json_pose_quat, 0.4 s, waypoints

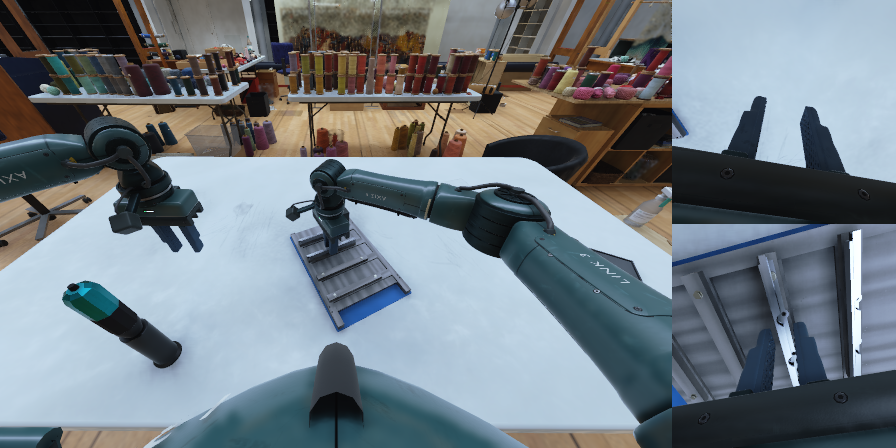R 517 14 42, 1 0 -100, 89 46 1, 19. L 421 303 151, 0 0 -100, 1 100 0, 34. Base. Head 0 42. Camera 113 0 485, 74 0 -67, 0 -100 0
{"right": {"position": [0.517, 0.014, 0.042], "rotation": [0.007, 0.521, 0.854, 0.002], "gripper": 0.019}, "left": {"position": [0.421, 0.303, 0.151], "rotation": [0.002, 0.006, 1.000, -0.002], "gripper": 0.034}, "base": [0.000, 0.000, 0.000], "head": [0.001, 0.732]}

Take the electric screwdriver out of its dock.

{"right": {"position": [0.510, 0.027, 0.084], "rotation": [0.007, 0.520, 0.854, 0.001]}}
